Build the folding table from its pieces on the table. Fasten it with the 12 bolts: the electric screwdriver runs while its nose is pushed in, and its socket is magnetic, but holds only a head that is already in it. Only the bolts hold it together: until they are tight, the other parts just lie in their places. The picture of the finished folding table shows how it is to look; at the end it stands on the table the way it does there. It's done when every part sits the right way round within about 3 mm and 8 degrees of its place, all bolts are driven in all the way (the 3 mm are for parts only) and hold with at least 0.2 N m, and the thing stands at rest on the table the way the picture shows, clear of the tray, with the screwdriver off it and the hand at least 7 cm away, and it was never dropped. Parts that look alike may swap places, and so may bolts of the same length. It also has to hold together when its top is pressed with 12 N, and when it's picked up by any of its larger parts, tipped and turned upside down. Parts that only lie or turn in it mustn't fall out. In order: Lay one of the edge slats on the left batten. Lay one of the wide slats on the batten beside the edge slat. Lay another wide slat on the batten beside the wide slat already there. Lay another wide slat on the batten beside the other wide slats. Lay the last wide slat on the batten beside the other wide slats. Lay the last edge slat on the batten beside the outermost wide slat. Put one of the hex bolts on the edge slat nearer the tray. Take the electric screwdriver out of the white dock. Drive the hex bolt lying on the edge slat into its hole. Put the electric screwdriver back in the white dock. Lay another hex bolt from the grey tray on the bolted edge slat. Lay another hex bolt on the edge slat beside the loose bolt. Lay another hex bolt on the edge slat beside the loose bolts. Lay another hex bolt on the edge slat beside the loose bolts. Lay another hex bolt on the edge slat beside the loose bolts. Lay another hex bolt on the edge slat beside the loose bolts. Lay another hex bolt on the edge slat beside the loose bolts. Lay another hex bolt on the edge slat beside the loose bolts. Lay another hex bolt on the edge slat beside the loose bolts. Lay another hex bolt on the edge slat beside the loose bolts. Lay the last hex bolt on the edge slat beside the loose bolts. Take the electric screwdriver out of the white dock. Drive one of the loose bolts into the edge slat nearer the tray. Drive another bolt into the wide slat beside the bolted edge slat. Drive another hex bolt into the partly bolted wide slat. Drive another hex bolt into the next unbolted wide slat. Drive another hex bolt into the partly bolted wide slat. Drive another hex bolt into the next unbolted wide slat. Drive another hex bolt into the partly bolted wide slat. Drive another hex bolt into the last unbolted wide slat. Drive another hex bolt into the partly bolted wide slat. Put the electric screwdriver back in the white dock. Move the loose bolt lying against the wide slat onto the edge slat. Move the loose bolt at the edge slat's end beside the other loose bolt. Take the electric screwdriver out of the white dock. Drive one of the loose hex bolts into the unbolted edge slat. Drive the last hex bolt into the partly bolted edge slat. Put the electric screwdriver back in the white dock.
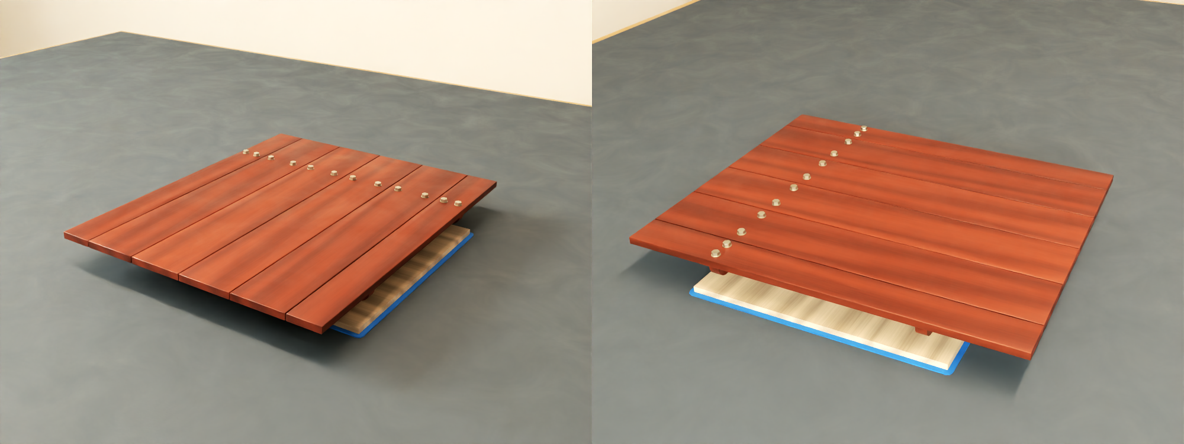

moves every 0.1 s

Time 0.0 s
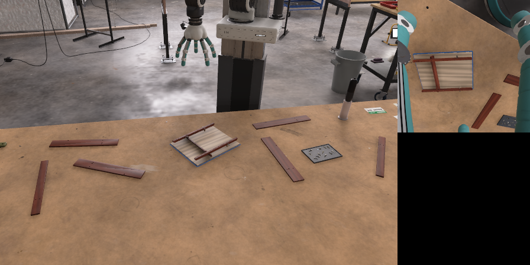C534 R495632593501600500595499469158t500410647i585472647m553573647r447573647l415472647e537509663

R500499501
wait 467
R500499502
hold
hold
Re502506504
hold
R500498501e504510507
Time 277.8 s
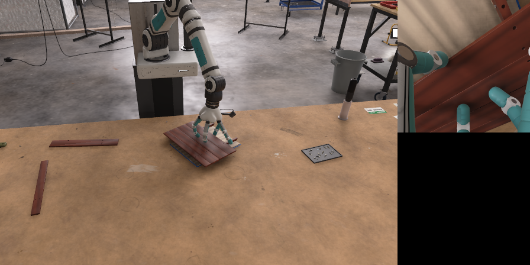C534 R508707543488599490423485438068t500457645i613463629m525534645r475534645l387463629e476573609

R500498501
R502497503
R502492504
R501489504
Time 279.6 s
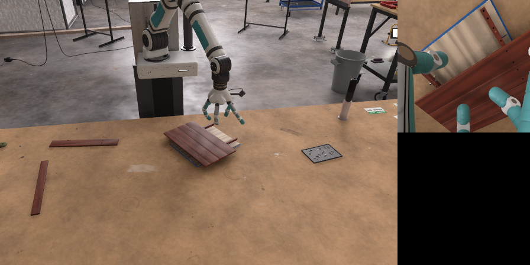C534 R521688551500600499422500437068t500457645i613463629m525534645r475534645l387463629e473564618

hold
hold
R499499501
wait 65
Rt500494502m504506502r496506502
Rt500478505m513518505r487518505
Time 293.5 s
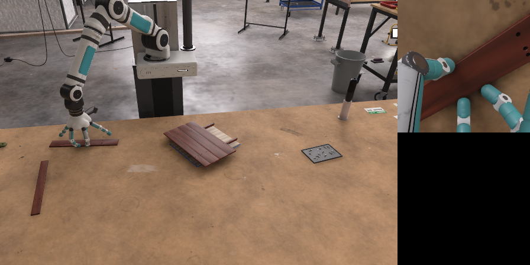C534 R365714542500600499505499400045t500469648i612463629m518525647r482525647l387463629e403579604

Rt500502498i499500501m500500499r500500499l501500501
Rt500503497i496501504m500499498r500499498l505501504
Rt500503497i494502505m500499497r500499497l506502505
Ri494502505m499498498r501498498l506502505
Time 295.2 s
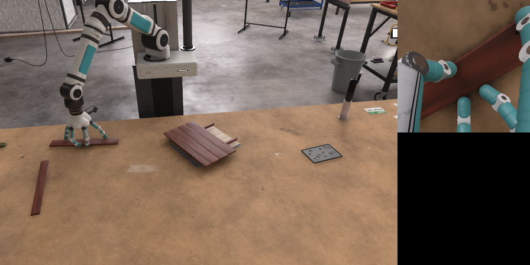C534 R365713543501600500505500400041t500473645i589471645m517524645r483524645l410471645e403579604

R501485500
R501479500
R500473500
R500475500
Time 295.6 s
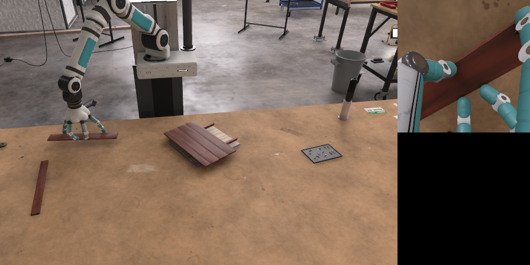C534 R365704542500600499505499400041t500472645i589471645m517524645r483524645l411471645e405574607

R500481501
R501489501
hold
hold
hold
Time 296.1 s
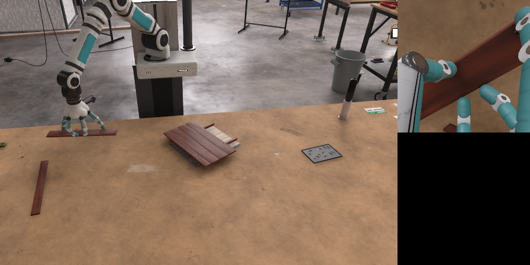C534 R365700542501600499505499400041t500472645i589471645m517524645r483524645l411471645e406572609

R500499501
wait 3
R502494501500499500500
R506487502500498500500
R518486503500493500500
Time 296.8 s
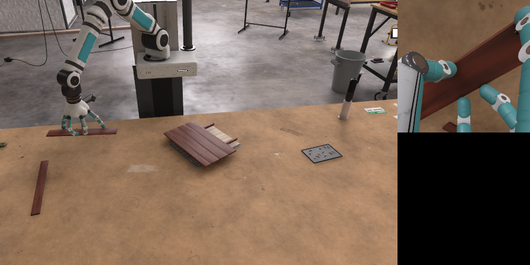C534 R366698542501600500506500400041t500472645i589471645m517524645r483524645l411471645e407570610

R534492504500486500500
R546497504500481500500
R553499505500479500500
R555499505500479500500
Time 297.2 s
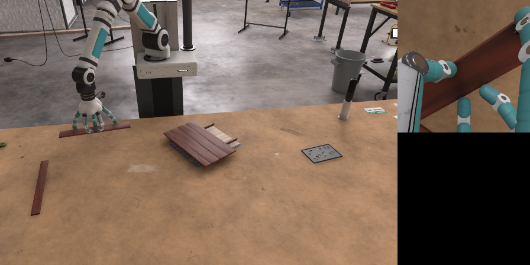C534 R384696544500600500531500405041t500472645i589471645m517524645r483524645l411471645e416565612

R555498505500479499500
R554498505500478499500
R553499505500478499500
R553499505500479499500
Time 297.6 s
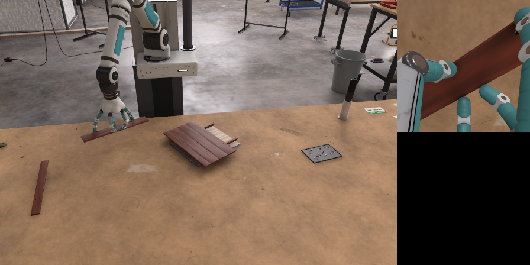C534 R407696546500600500560500420041t500472645i589471645m517524645r483524645l411471645e426560614

R553499505500479499500
R552499505500479500500
R552499506500479500500
R553498506500479499500
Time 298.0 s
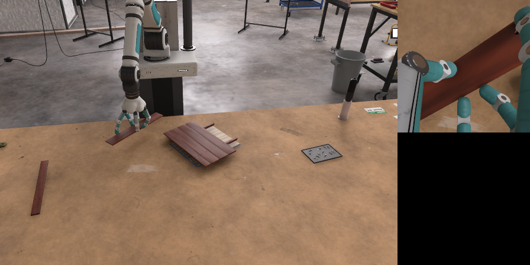C534 R430696548500600500581500442041t500472645i589471645m517524645r483524645l411471645e436558616

R553498505500478499500
R554499504500478499500
R554500504500479499500
R553500504500479499500
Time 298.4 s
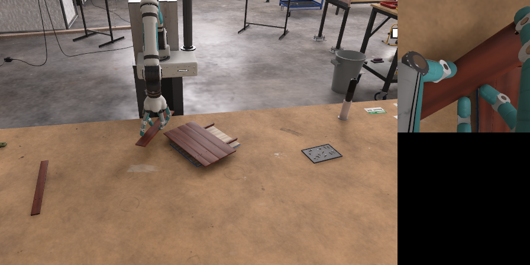C534 R453696550500600500596500470041t500472645i589471645m517524645r483524645l411471645e446557617

R553499503500479499500
R552499503500479499500
R551500504500479499500
R551499504500478499500
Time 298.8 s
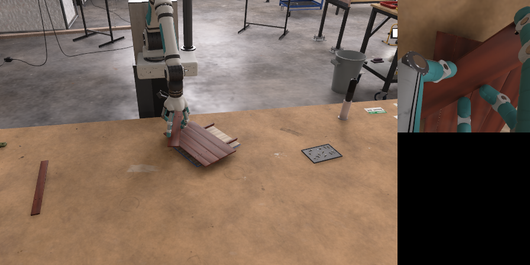C534 R476696551500600500600500502041t500472645i589471645m517524645r483524645l411471645e455559617

R552498504500478499500
R553498504500479499500
R553499505500479499500
R552499506500479499500
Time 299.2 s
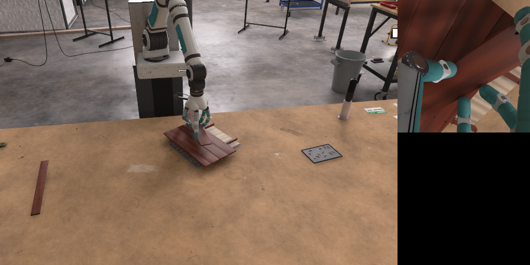C534 R499696553500600500594500533041t500472645i589471645m517524645r483524645l411471645e465562617

R551499506500479499500
R547502505500480499500
R541508503500483499500
R527514502500488499500
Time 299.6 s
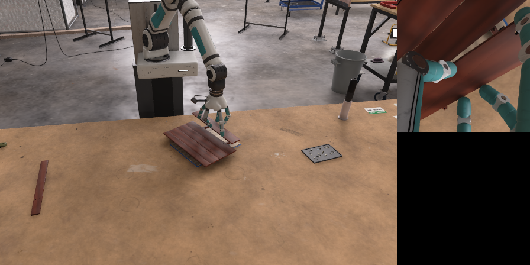C534 R519698555500600501581499559041t500472645i589471645m517524645r483524645l411471645e475567616

R511517501
R501515501
R498512500
R498507500
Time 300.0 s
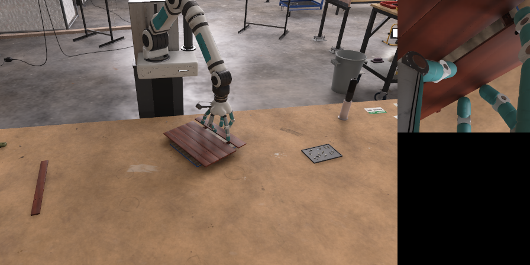C534 R522705555501600501578499563041t500472645i589471645m517524645r483524645l411471645e478571613

hold
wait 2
R499499501
hold
Rt500501500i503499498m500500499r500500499l497499499
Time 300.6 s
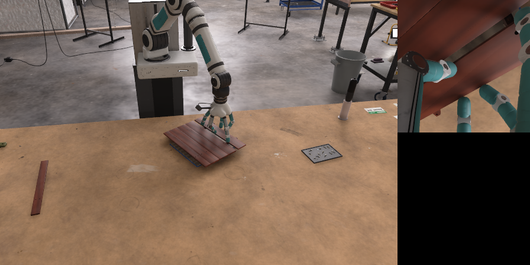C534 R522706555501600501578499562041t500472645i589471645m517524645r483524645l411471645e478571613

R498500501499500501500t500494501i513496493m504505500r496505500l488496494
Rt500487502i513496492m507510502r493510502l481494489
R499499502i515495490m506508502r494507502l484495489
R499494502t500497501i512496491m502502501r498502501l488496491
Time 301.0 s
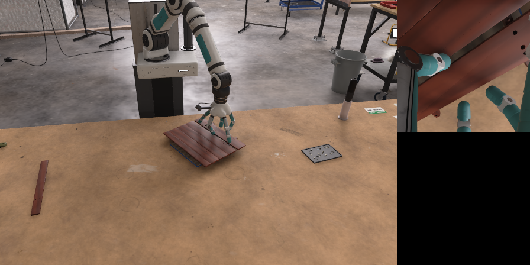C534 R522706555500600500578500562061t500461647i605466636m523532647r477531647l393465634e479571613

R499486501t500498500i510497492m502502500r498502500l493498494
R498481501t500495500m503504500r497505500
R498480502t500491500m505507500r495507500l498499498
R499485502t500489500m506509500r494509500
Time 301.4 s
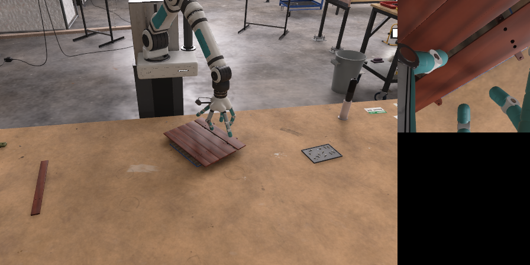C534 R522698555500600500578500562074t500455647i612463630m526536647r474536647l387464629e476568616

R499492501t500491500i501500499m506508500r494508500
hold
R499499500
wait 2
Rt500496501i502499498m503503501r497503501
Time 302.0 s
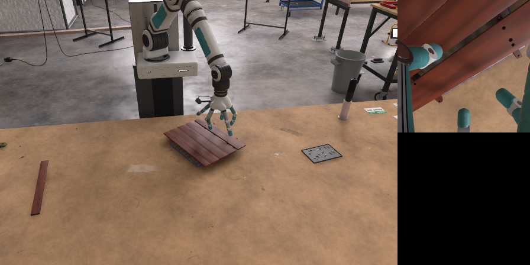C534 R522698555500600500578500562089t500447647i611464631m531543647r469543647l387463629e476567616

Rt500485503m509512503r491512503
Rt500475503m516522502r484522502
Rt500471499m517523499r483523499
Rt500477497m513518497r487518497
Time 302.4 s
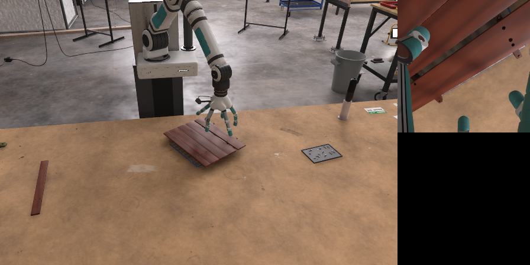C534 R522698555500600500578500562140t500422650i613463629m546563649r454563649l387463629e476567616

Rt500488497
hold
hold
hold
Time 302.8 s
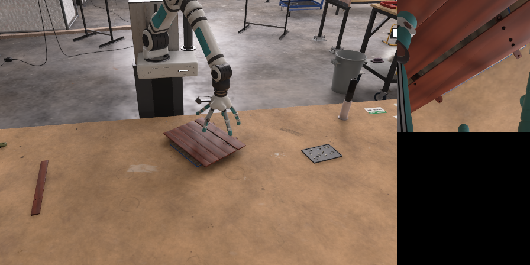C534 R522698555500600500578500562158t500410647i613463629m553572647r447572647l387463629e476567616

hold
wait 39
Rt500503500m498498500r502498500
R500500501498500502500t500506500m497496500r503496500
R500501501496500505500t500507500m496495500r504495500
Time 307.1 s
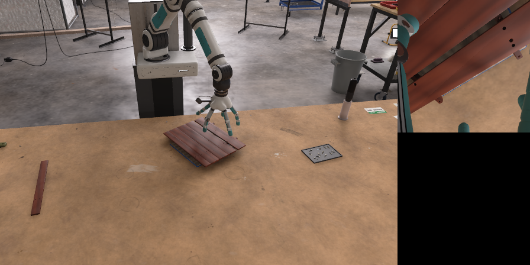C534 R522698555498600498578503562155t500415647i613463629m550569647r450569647l387463629e476567616

R501502502494500508500t500508500m495494500r505494500
R502502503492500510500t500509500m495493500r505493500
R503503503491500511500t500508500m494492500r506492500
R503503503490500512500t500507499m494492499r506492499
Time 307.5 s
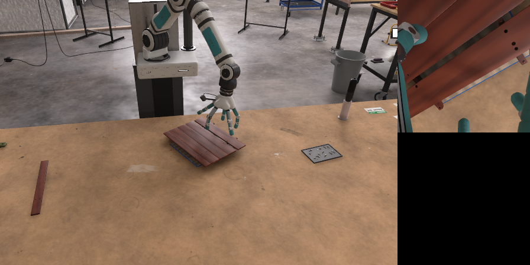C534 R523699556483598487576521561132t500425647i613463629m543560647r457560647l387463629e481569618

R502503503489500513500t500506499m494492499r506492499
R502503503490500512500t500506500m494492500r506492500
R502503502491500511500t500506500m494491500r506491500
R502502502492500510500t500507500m494491500r506491500
